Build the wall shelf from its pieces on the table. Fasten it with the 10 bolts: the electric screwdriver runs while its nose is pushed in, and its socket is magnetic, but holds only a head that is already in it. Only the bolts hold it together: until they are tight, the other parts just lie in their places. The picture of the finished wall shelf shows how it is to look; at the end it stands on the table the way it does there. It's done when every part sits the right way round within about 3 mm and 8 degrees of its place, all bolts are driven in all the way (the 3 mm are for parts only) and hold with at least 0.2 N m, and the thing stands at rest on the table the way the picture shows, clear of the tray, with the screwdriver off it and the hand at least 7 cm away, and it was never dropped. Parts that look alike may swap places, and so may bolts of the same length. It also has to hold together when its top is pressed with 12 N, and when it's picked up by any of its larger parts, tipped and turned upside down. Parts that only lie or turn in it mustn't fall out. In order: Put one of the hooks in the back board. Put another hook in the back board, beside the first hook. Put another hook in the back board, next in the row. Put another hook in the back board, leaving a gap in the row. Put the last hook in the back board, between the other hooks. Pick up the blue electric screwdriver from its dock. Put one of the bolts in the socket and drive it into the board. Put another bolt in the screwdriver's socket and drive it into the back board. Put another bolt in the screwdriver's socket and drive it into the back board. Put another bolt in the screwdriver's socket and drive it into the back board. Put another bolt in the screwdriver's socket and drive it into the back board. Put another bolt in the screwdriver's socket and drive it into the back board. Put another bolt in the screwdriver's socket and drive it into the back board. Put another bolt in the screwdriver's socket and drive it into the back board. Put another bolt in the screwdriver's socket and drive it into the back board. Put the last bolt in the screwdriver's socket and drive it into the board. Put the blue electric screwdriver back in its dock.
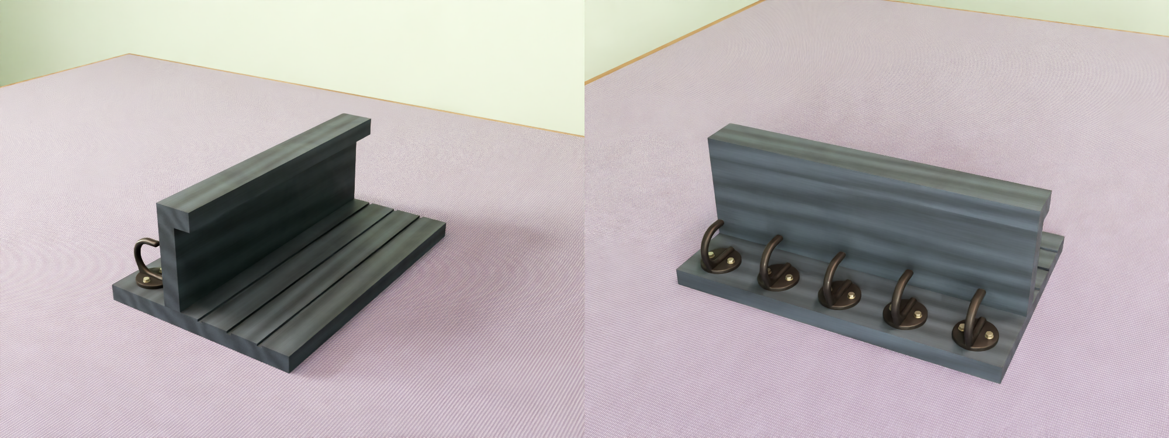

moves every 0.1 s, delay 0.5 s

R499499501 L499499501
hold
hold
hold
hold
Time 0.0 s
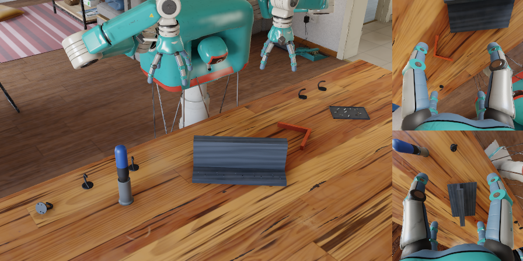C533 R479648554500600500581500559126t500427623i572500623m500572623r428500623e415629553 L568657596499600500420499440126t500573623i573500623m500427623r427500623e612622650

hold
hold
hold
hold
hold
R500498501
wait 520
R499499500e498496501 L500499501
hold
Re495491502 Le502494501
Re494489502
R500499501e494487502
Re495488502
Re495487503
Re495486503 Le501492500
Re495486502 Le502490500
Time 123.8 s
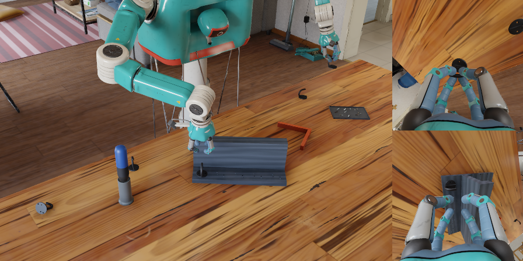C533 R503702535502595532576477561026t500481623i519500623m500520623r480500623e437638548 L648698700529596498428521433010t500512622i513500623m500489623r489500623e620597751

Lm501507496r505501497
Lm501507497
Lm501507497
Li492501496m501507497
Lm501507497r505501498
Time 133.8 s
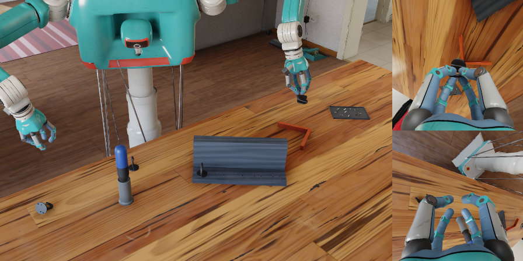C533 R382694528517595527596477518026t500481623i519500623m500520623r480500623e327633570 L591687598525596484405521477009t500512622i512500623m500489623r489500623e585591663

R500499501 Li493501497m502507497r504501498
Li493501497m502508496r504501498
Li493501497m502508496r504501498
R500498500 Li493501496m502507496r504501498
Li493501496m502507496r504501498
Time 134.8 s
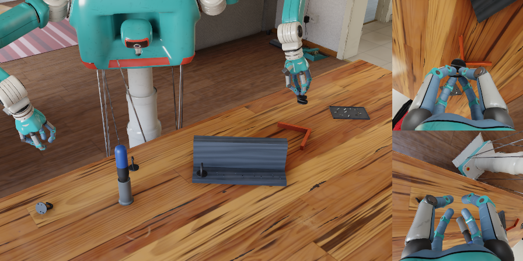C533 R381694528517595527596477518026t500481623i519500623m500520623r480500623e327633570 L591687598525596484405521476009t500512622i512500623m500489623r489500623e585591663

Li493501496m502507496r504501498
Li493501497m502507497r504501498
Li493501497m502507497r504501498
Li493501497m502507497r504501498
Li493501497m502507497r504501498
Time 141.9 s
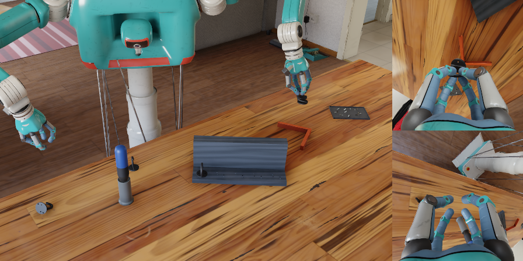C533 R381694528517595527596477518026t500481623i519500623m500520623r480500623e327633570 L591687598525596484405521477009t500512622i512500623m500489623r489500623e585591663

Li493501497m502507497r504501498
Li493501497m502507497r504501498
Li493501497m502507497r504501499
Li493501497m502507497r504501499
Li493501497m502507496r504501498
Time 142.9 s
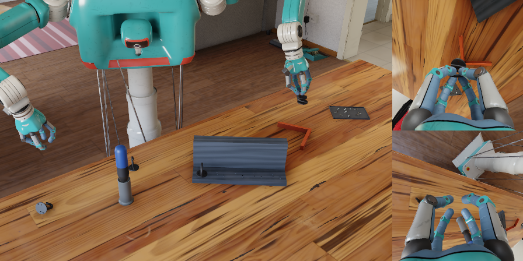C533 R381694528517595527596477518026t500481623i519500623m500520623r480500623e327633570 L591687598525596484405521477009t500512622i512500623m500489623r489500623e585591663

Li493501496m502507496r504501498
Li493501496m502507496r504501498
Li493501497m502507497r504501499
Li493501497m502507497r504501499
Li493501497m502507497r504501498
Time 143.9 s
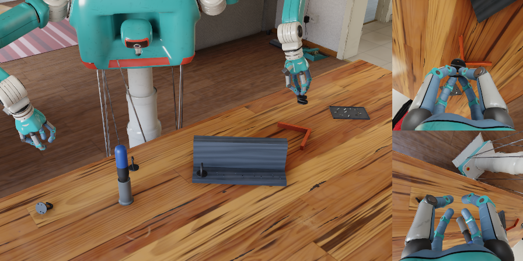C533 R381694528517595527596477518026t500481623i519500623m500520623r480500623e327633570 L591687598525596484405521477009t500512622i512500623m500489623r489500623e585591663

Li493501497m502507497r504501499
Li493501497m502507497r504501499
Li493501496m502507497r504501498
Li493501496m502507496r504501498
Lm502507496r504501498
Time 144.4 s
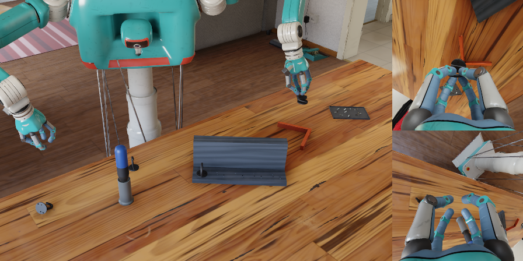C533 R381694528517595527596477518026t500481623i519500623m500520623r480500623e327633570 L591687598525596484405521477009t500512622i512500623m500489623r489500622e585591663

Li493501497m502507497r504501498
Li493501497m502507497r504501498
Li493501497m502507497r504501498
Li493501497m502507497r504501498
Li493501497m502507497r504501498
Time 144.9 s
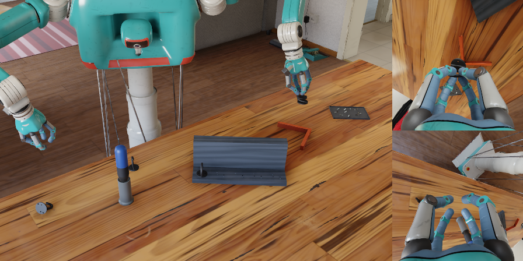C533 R381694528517595527596477518026t500481623i519500623m500520623r480500623e327633570 L591687598525596484405521477009t500512622i512500623m500489623r489500623e585591663

Lm502507496r504501498
Lm502507496r503501498
Lm502507496r503501498
Lm502507496r504501498
Lm502507497r504501498
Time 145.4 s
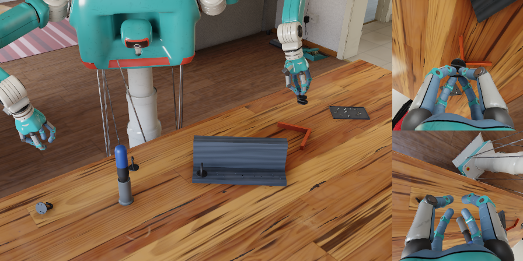C533 R381694528517595527596477518026t500481623i519500623m500520623r480500623e327633570 L591687598525596484405521477009t500512622i512500623m500489623r489500623e585591663

Lm502507497r504501498
Lm502507497
Li493501497m502507497r504501499
Lm502507496
Lm502507496r504501498
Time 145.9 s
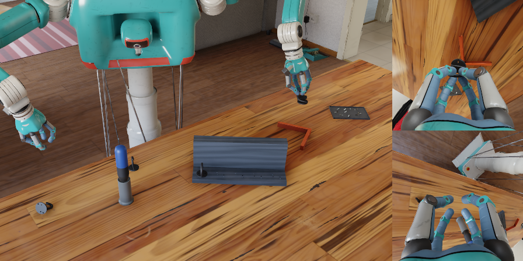C533 R381694528517595527596477518026t500481623i519500623m500520623r480500623e327633570 L591687598525596484405521477009t500512622i512500623m500489623r489500622e585591663

Li493501496m502507496r504501498
Li493501496m502507497r504501498
Li493501496m502507497r503501498
Li493501497m502507497r503501498
Li493501497m502507497r504501498
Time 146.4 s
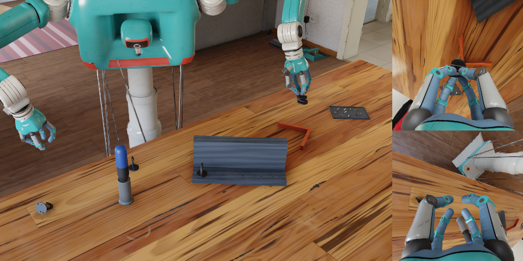C533 R381694528517595527596477518026t500481623i519500623m500520623r480500623e327633570 L591687598525596484405521477009t500512622i512500623m500489623r489500623e585591663

Li493501497m502507497
Li493501497m502507497
Lm502507496
Lm502507496
Lm502507496
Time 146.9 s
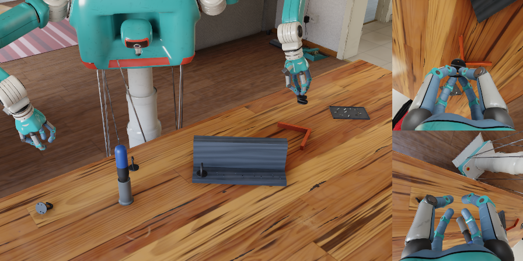C533 R381694528517595527596477518026t500481623i519500623m500520623r480500623e327633570 L591687598525596484405521477009t500512622i512500623m500489623r489500622e585591663

Lm502507497
Lm502507497
Lm502507497
Lm502507496
Lm502507496
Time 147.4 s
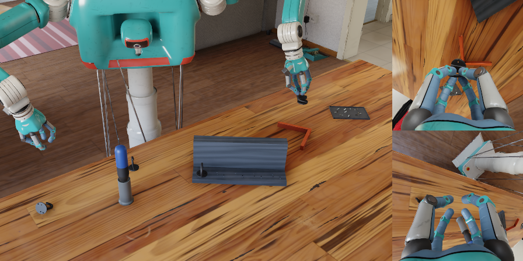C533 R381694528517595527596477518026t500481623i519500623m500520623r480500623e327633570 L591687598525596484405521477009t500512622i512500623m500489623r489500622e585591663

Lm502507496
Lm502507497
Lm502507497
Lm502507497
Lm502507496
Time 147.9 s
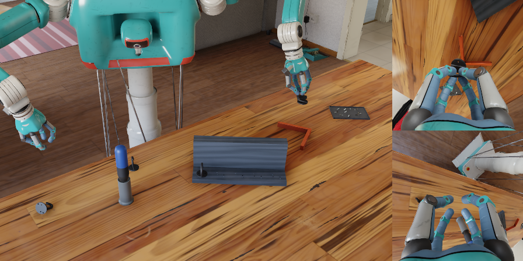C533 R381694528517595527596477518026t500481623i519500623m500520623r480500623e327633570 L591687598525596484405521477009t500512622i512500623m500489623r489500622e585591663

Lm502507496
Lm502507497r503501499
Lm502507497
Lm502507497
Lm502507496
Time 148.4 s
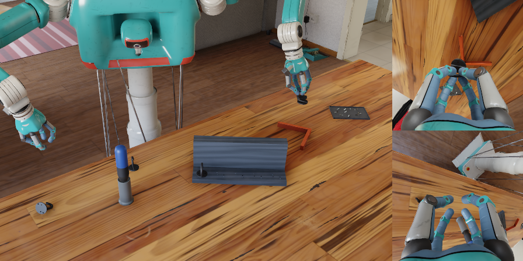C533 R381694528517595527596477518026t500481623i519500623m500520623r480500623e327633570 L591687598525596484405521477009t500512622i512500623m500489623r489500622e585591663

Lm502507496
Lm502507496
Lm502507497
Lm502507497
Lm502507497
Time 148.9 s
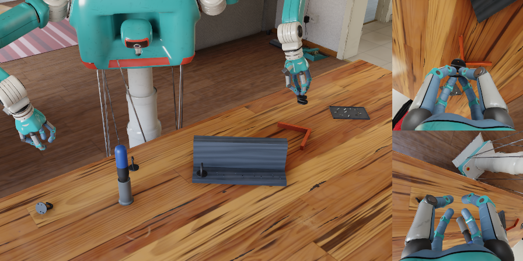C533 R381694528517595527596477518026t500481623i519500623m500520623r480500623e327633570 L591687598525596484405521477009t500512622i512500623m500489623r489500623e585591663

Lm502507497
Li493500496m502507497r504500498
Lm502507497
Lm502507496
Lm502507496
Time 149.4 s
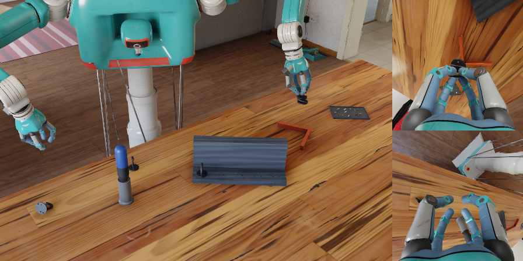C533 R381694528517595527596477518026t500481623i519500623m500520623r480500623e327633570 L591687598525596484405521477009t500512622i512500623m500489623r489500623e585591663

Lm502507496
Lm502507497
Lm502507497
Lm502507497
Lm502507497
Lm502507497
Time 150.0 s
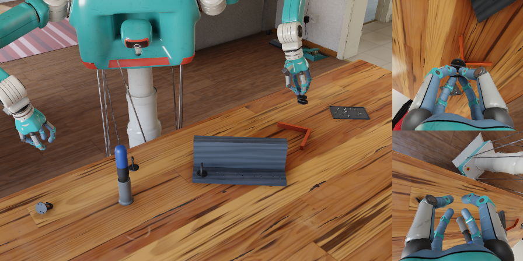C533 R381694528517595527596477518026t500481623i519500623m500520623r480500623e327633570 L591687598525596484405521477009t500512622i512500623m500489623r489500623e585591663

Lm502507497
Li493500497m502507496
Lm502507496
Lm502507496
R500500499499499501500 L498499499500499500500m502507497
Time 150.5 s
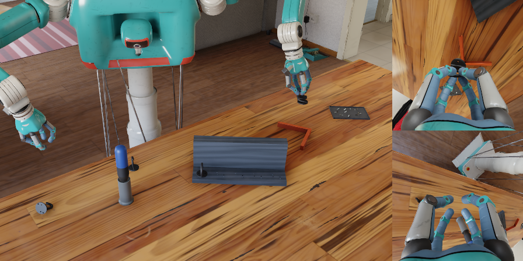C533 R381694528517595527596477518026t500481623i519500623m500520623r480500623e327633570 L591687598525596484405521477009t500512622i512500623m500489623r489500623e585591663

R501503494495498503500 L492499493500494502500m502507497
R502508487490496505500 L485499486500489503500m502507497
R504514479485493508500 L477499479500483504500m502507496
R505519473481490512500 L470499475500479505500m502507496
R505522469479489515500 L467499471500476505500m502507496
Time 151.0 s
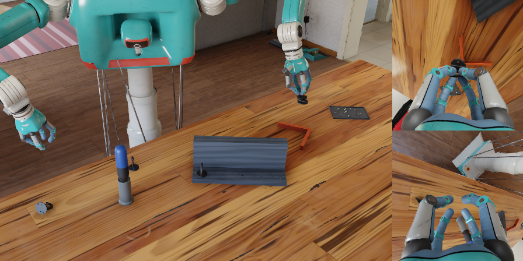C533 R381694528517595527596478518026t500481623i519500623m500520623r480500623e327633570 L591687598525596484405521476009t500512622i512500623m500489623r489500623e585591663

R505524469479489516500 L465499469500475505500m502507497
R505524470479489516500 L463500468500475505500m502507497
R504523473482491514500 L463501467500474504500m502507497
R502523482488494510500 L463501467501474504500m502507497
R500522490494497505500 L464500466501474503500m502507497e488521451
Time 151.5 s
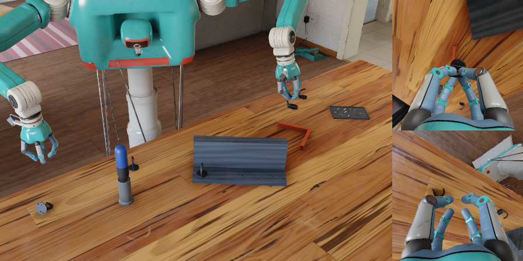C533 R383702517500600503594499533026t500481623i519500623m500520623r480500623e332635567 L579688587522597491415514450009t500512622i512500623m500489623r489500623e589599654

R498519496497499502500 L465498466502474502500m502507497
R498513499 L465497466502474502500m502507496
R499506500 L464498466502474501500m502507496
L463498466502474500500m502507496
L463497467503474500500m502507497
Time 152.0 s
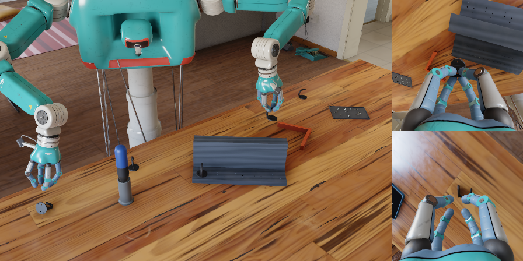C533 R384716503478593472584533543026t500481623i519500623m500520623r480500623e343641562 L559689569515599501447509415009t500512622i512500623m500489623r489500623e589614629

L465498469503475500500m502507497
L465499470503475499500m502507497
L467504471503474498500m502507497
L471514475504474498500m502507497
L477524481504475497500m502507497
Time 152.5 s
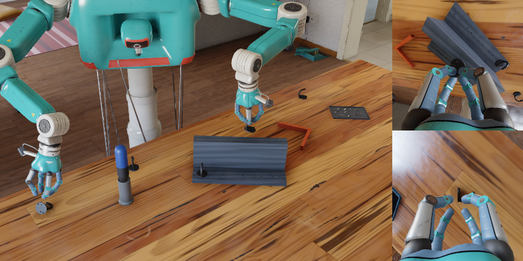C533 R384721502477593471584534543026t500481623i519500623m500520623r480500623e346645563 L539689550510599512494513401009t500512622i512500623m500489623r489500623e577624604

L486534487504476497500m502507497
L492539493504478497500m502507497
L497536499503484497500m502508496
L499530503501491498500m502508496
L500527508500496499500m502508496
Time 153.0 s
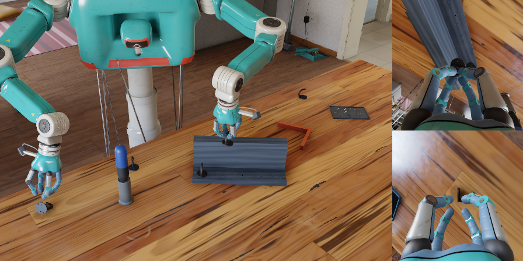C533 R384721502477593471584534543026t500481623i519500623m500520623r480500623e346645563 L521693534503597524542520411009t500511622i512500623m500489623r489500623e557630585

L500523510m502507497
L500519508m502507497
L499515505500500500500m502508497
L499508503m502508496
L500501501m502508496
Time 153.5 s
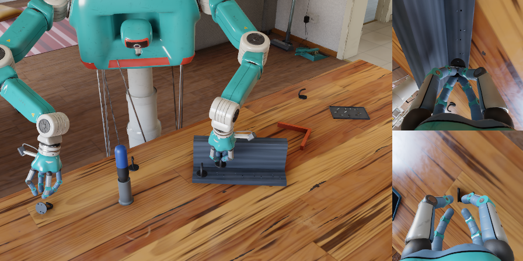C533 R384721502477593471584534543026t500481623i519500623m500520623r480500623e346645563 L518713532500595530567522430009t500512622i512500623m500489623r489500623e544641581

Lm502508496
Lm502508496
Lm502508496
Lm502508496
Lm502508496
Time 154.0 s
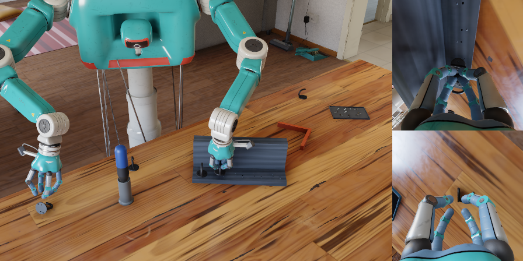C533 R384721502477593471584534543026t500481623i519500623m500520623r480500623e346645563 L518722535500595530568522430009t500512622i512500623m500489624r489500623e543646582

Lm502508496
Lm502508496
Lm502508496
Lm502508496
Lm502508496
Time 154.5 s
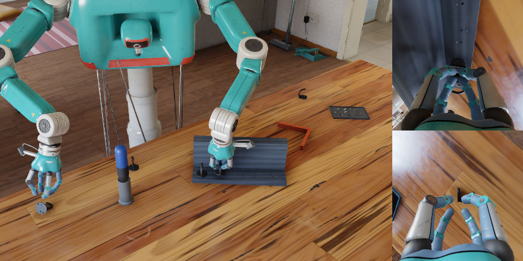C533 R384721502477593471584534543026t500481623i519500623m500520623r480500623e346645563 L518722535500595530568522430008t500512622i512500623m500489624r489500623e543646582

Lm502508496
Lm502508496
Lm502508496
Lm502508496
Lm502508496
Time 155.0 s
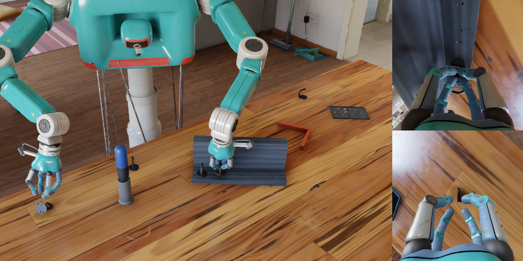C533 R384721502477593471584534543026t500481623i519500623m500520623r480500623e346645563 L518721535500595530568522430008t500512622i512500623m500489624r489500623e543646582

Lm502508496
Lm502508496
Lt501497499m502508496
Lm502508496
Lm502508496
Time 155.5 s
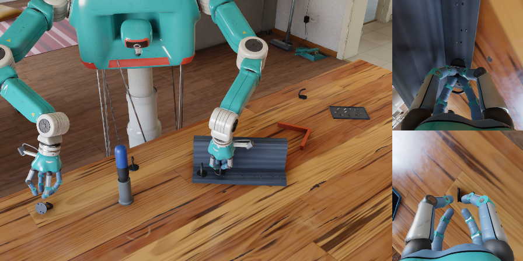C533 R384721502477593471584534543026t500481623i519500623m500520623r480500623e346645563 L518721535500595530568522430008t500512622i512500623m500489624r489500623e543646582

Lm502508496
Lm502508496
Lm502508496
Lm502508496
Lm502508496
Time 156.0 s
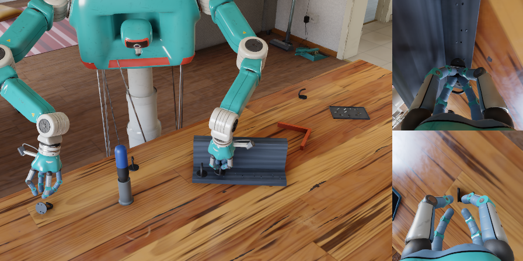C533 R384721502477593471584534543026t500481623i519500623m500520623r480500623e346645563 L518721535500595530568522430008t500512623i512500623m500490624r489500623e543646582

Lm502508496
Lm502508496
Lm502508496r503500499
Lm502508496
Lm502508496
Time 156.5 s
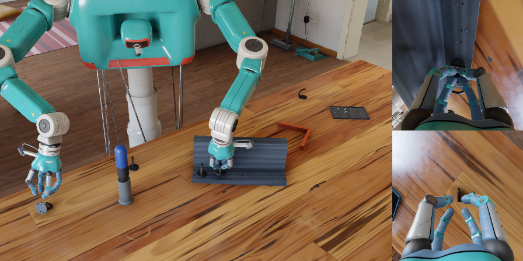C533 R384721502477593471584534543026t500481623i519500623m500520623r480500623e346645563 L518721535500595530568522430008t500512623i512500623m500490624r489500623e543646582

Lm502508495
Lm502508495
Lm502508495
Lm502508496
Lm502508496
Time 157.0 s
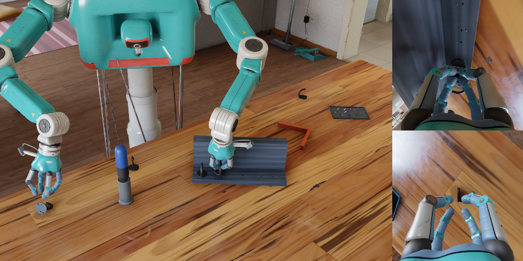C533 R384721502477593471584534543026t500481623i519500623m500520623r480500623e346645563 L518721535500595530568522430008t500512623i512500623m500490624r489500623e543646582

Lm502508496
Lm502508496
Lm502508496
Lm502508496
Lm502508496
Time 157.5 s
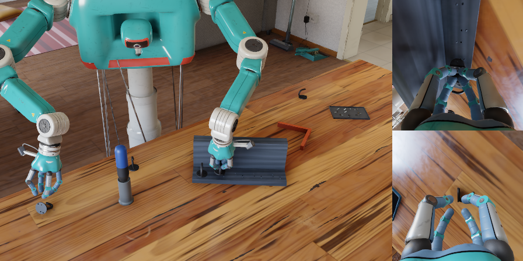C533 R384721502477593471584534543026t500481623i519500623m500520623r480500623e346645563 L518721535500595530568522430009t500512623i512500623m500489623r489500623e543646582

Lm502508496
Lm502508496
Lm502508496
Lm502508496
Lm502508496
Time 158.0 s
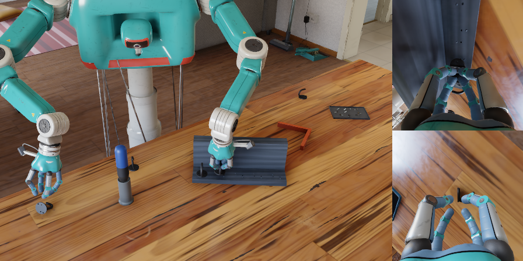C533 R384721502477593471584534543026t500481623i519500623m500520623r480500623e346645563 L518721535500595530568522430009t500512623i512500623m500489623r489500623e543646582

Lm502508496
Lm502508496
Lm502508496
Lm502508496
Lm502508496
Li494499497m502508496
Lm502508496
Lm502508496
